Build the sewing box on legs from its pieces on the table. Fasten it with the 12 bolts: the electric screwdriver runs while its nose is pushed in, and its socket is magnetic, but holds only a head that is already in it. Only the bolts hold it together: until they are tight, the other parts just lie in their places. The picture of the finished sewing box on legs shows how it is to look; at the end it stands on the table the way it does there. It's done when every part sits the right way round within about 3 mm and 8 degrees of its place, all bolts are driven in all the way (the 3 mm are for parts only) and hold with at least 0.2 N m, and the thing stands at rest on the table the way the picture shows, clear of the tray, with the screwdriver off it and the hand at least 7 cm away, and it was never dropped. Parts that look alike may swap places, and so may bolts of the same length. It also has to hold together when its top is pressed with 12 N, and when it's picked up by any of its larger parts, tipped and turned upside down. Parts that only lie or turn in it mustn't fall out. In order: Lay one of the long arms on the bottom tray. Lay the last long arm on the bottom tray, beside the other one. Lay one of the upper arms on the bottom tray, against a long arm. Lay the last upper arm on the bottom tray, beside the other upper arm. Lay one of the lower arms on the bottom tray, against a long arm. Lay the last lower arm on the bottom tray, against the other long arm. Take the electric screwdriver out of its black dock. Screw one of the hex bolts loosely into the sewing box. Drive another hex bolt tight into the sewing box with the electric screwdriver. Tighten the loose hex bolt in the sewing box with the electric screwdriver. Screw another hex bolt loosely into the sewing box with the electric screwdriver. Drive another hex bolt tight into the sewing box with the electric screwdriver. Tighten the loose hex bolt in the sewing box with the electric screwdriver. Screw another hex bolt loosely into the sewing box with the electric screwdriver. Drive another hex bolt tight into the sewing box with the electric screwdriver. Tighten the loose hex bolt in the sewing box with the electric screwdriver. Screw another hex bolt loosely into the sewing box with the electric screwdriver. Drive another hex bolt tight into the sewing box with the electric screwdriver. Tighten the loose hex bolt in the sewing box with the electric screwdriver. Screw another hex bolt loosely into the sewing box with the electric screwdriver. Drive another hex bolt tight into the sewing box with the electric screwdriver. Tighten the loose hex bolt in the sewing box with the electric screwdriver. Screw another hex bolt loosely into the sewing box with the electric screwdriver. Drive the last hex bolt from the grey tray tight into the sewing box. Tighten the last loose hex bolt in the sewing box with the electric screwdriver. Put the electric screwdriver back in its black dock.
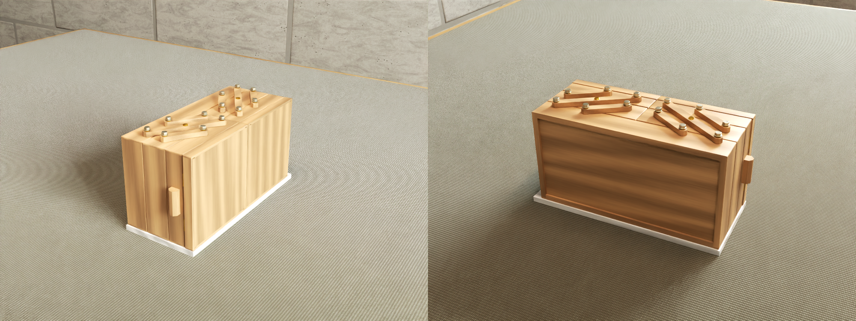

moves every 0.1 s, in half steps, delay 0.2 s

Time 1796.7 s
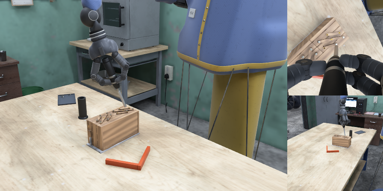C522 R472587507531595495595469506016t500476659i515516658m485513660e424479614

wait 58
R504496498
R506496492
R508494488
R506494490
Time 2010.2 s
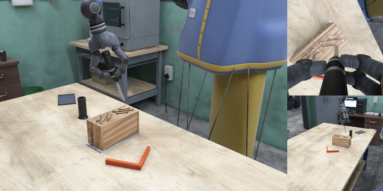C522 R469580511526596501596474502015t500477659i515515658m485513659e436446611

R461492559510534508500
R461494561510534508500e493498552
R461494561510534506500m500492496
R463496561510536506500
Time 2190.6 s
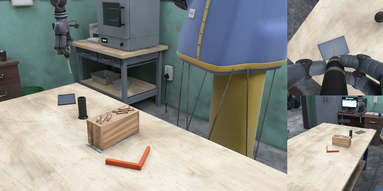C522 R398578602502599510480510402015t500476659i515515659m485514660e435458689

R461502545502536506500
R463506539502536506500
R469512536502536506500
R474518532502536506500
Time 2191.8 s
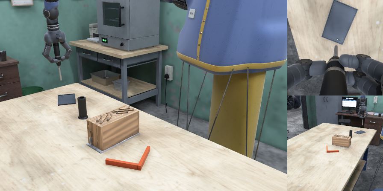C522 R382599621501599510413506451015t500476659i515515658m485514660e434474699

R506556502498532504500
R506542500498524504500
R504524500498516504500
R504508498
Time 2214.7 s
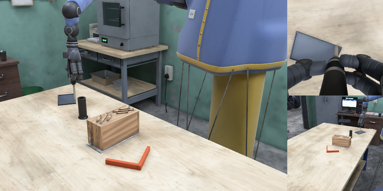C522 R405616603498599488550490414015t500476659i515515658m485514660e436493711

R494498512490532488500
R496498514490532486500
R494500516492534484500
R494500514492534484500
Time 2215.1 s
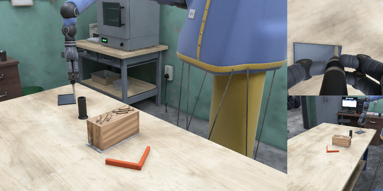C522 R403617606505598479523479405015t500476659i515515658m485514660e440496718

R494500510492532484500e514514522
R494500512492532484500
R494500512492530482500
R496500512494530482500
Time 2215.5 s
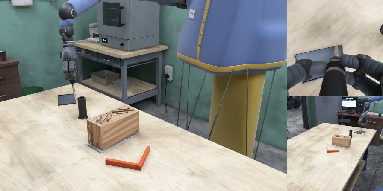C522 R402618608510596473499473404015t500476659i515515658m485514660e443500722

R496502512494532480500
R496502510494532480500
R494502512494530480500e506512510
R496502512496528478500
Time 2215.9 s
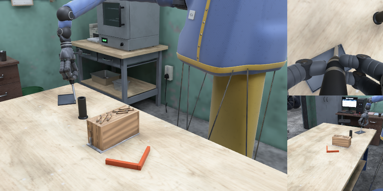C522 R400619611517592464469471410015t500476659i515515658m485514660e445504726

R494502512496528478500
R494506512496528478500
R494502512496528476500
R496504512496528476500
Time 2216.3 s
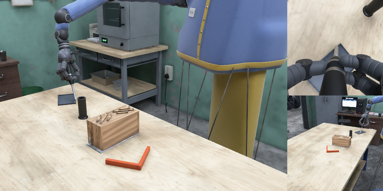C522 R399620613524588458448475418015t500476659i515515658m485514660e447506728

R496504512498528476500
R494504512498526474500
R496506510498526474500
R496506510498526474500
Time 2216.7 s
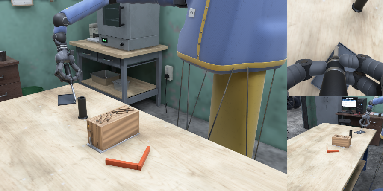C522 R397622616531581450426487434015t500476659i515515658m485514660e447510729

R496506510498524472500
R496508510498522472500
R496508508500522472500e492516488
R496508510500522470500
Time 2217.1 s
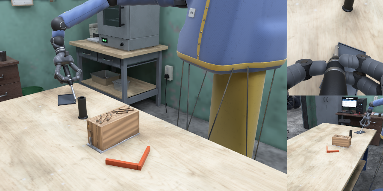C522 R396624618537574443415501447015t500476659i515515658m485514660e447515729

R496506510500522470500
R496508510502522470500
R498508508502520470500
R498510506500520468500
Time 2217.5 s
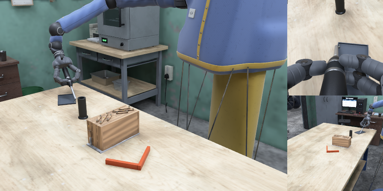C522 R394626620543565437410522462015t500476659i515515658m485514660e446519728

R498510506500518468500
R498508508502516470500
R498508506502514474500
R500508504502512476500
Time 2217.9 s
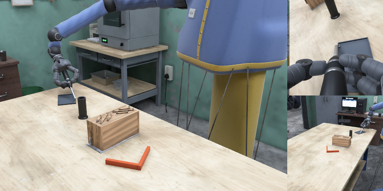C522 R393629622548554431415546476015t500476659i515515658m485514660e445524725

R500504502502510480500
R500502502500508486500
Rm500492497
Ri500489492
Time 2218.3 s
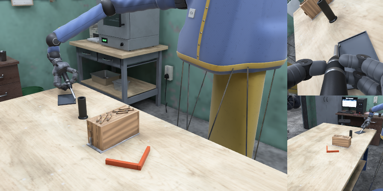C522 R393631623550547428421558483015t500476659i515515658m485514660e444528722

hold
hold
hold
hold
hold
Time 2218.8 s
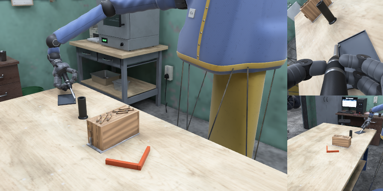C522 R393631623550546427421559483015t500477659i515515658m485514660e444529722

R504494500502500500500
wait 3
R502496498
Ri500489493
hold
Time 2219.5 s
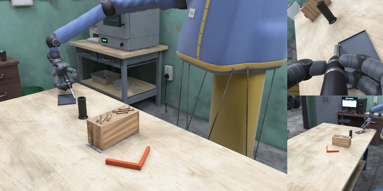C522 R393631623550547427421560484015t500477659i515515658m485514660e444529722

hold
hold
hold
hold
hold
hold
hold
hold
Rm500492496
hold
hold
hold
hold
hold
hold
hold
hold
hold
hold
hold
hold
hold
hold
hold
hold
hold
hold
hold
hold
Rm500491496
hold
hold
hold
hold
hold
hold
hold
hold
hold
hold
Ri500489494
hold
hold
hold
hold
hold
hold
hold
hold
hold
hold
hold
hold
hold
hold
hold
hold
hold
hold
hold
hold
hold
Ri500490494
hold
hold
hold
Rm500491495
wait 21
R500498500
R492502498500498500500
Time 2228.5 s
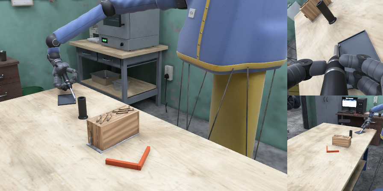C522 R393631623550547427421560484015t500477659i515515658m485514660e444529722

R484508496e473498460
R486510496
R496508498
R504506498
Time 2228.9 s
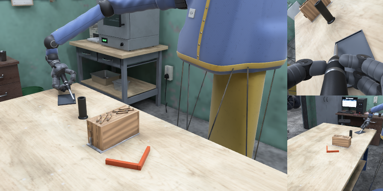C522 R390633623551546428422560483015t500477659i515515658m485514660e441528717

R510504496
R514500496
R514498496i500490495
R512498496
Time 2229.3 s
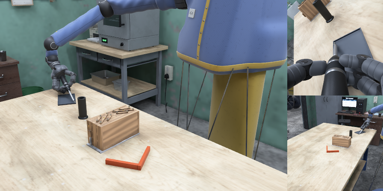C522 R391635622551546428422560482015t500477659i515515658m485514660e441529718

R510498496m500490495
hold
R504496498
hold
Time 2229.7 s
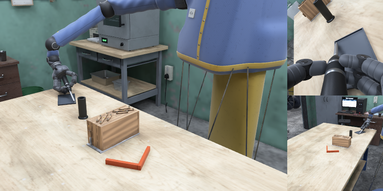C522 R392635621551546427422560483015t500477659i515515658m485514660e442530719

R504496498
hold
hold
hold
Rm500490494
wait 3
R504496498
hold
R504496496i500491496
hold
hold
R504496498
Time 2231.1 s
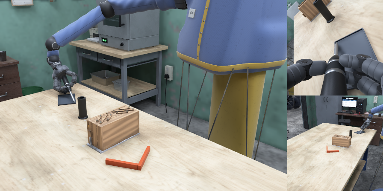C522 R392635621551546427422560483015t500477659i515515658m485514660e442530719

hold
R504496498
R504496496
hold
R502496500
hold
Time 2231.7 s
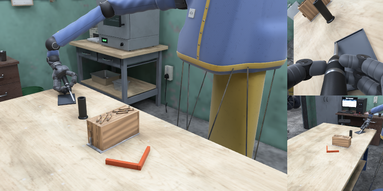C522 R392635621551546427422560483015t500477659i515515658m485514660e442530719

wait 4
R504496498
hold
hold
hold
Rm500489493
hold
R504496500500498502500
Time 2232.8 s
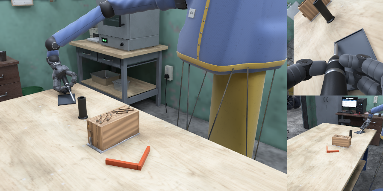C522 R392635621551546427422560483015t500477659i515515658m485514660e442530719

R504496498496494512500
R506496498490488522500
R506496498486484528500
R506496496486484530500
R506496496486486530500
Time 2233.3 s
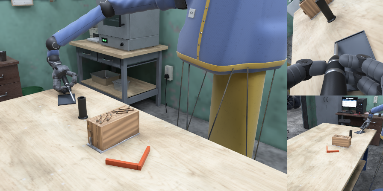C522 R392635621550547427417550475015t500477659i515515658m485514660e443529720

R506496498486486528500i500492497
R504496498486484528500
R504496496486484528500
R504498496486484528500
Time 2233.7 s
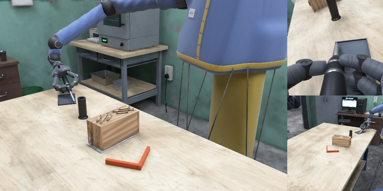C522 R393635621548549427412527461015t500476659i515515658m485514660e444527723

R506498498484484528500
R506498498484486530500
R506498498486486530500
R506496498486484528500
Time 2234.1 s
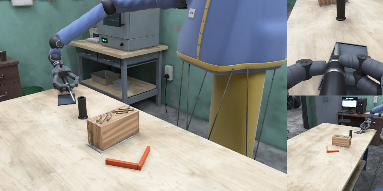C522 R393635621546550426414503449015t500476659i515515658m485514660e446526725

R506496498486484528500t500512494
R506498498486486528500
R506498498484486528500
R504498498484484528500
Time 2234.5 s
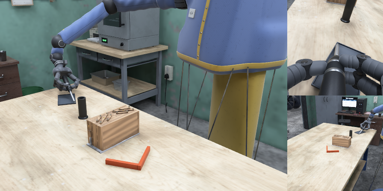C522 R393635621543551425422479441016t500476659i515515658m485514660e447525728

R504496498486484528500
R504496496486484530500
R506498498484484530500
R506498498484484528500
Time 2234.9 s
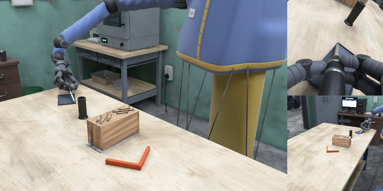C522 R393635621541550424436456437016t500476659i515515658m485514660e448524729

R506498498486486528500
R504498498486486528500
R504498498486484528500
R504498498486484528500
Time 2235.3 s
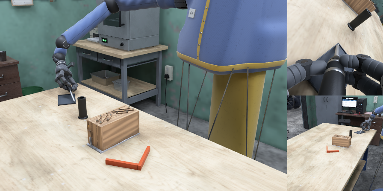C522 R393635621539549422457435438016t500476659i515515658m485514660e450523731

R506498498486486528500
R506498498490490518500
hold
hold
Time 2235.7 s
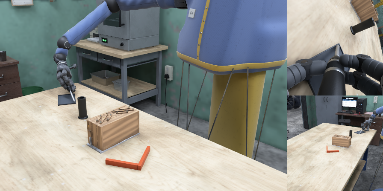C522 R393635621538548421475423442016t500476659i515515658m485514659e450523732

hold
Re524608502
hold
R506498502i500493498
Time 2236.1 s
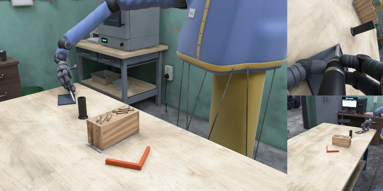C522 R393635621538548420476422442015t500476659i515515658m485514659e451526732

hold
hold
Rt500512493
hold
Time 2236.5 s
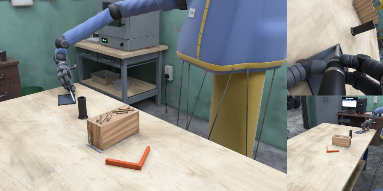C522 R393635621538547420476422442016t500476659i515515658m485514659e454536733

hold
R500494498
R498490500
R494486504
R490480502502500502500
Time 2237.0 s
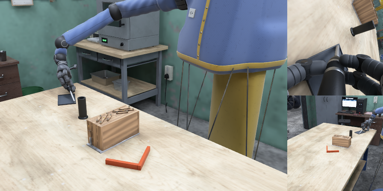C522 R393635621538547421476422442015t500476659i515515658m485514659e454536733

R490474494504500502500
R494474490506500502500
R498484494
hold
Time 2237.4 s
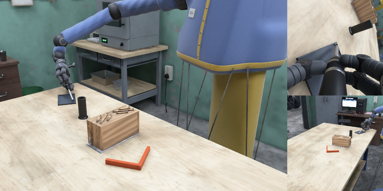C522 R391631621538549421477423441015t500476659i515515658m485514659e453534732

hold
hold
hold
R502496498500500500500
hold
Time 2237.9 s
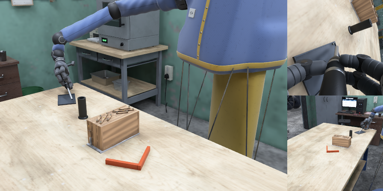C522 R390630621537550422477424440015t500476659i515515658m485514659e453534732

hold
hold
R504494500
hold
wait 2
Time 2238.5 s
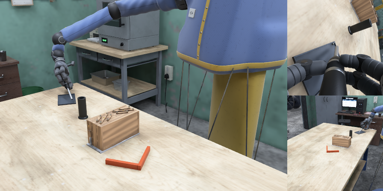C522 R390630621538550422477423440015t500476659i515515658m485514659e453534732

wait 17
Rm500489494
hold
hold
hold
hold
hold
hold
hold
hold
Ri500492497
hold
hold
hold
hold
hold
hold
hold
hold
hold
hold
hold
hold
hold
Rm500489495
hold
Rt500513493
hold
hold
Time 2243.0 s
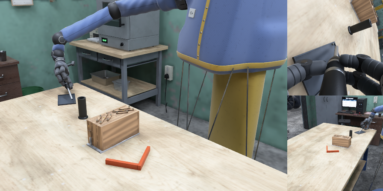C522 R390630621538550422477423440015t500476659i515515658m485514660e453534732

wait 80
R502496500502500498500
R502496500504504492500
R504496498508508484500
R506496500512512478500
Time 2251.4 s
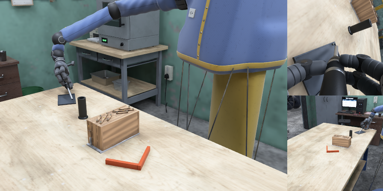C522 R390630621538550422474425439015t500476659i515515659m485514660e453534732

R504496500516514474500
R506496500516514472500
R506496498516514472500
R506496500516514472500
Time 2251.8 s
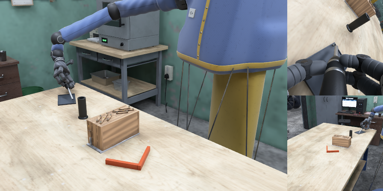C522 R391630621540551424452441435015t500476659i515515659m485514660e452535731

R504496500516514472500
R504496500516514472500
R504496498516514472500e488504484
R506496498514516472500
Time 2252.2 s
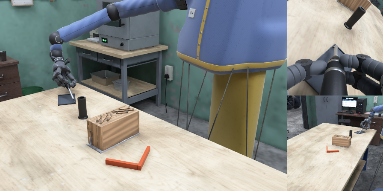C522 R391630621543551425434461436015t500476659i515515659m485514660e451537729

R506494500514516472500
R504494502516514472500
R504496498516514472500
R504498498516514472500
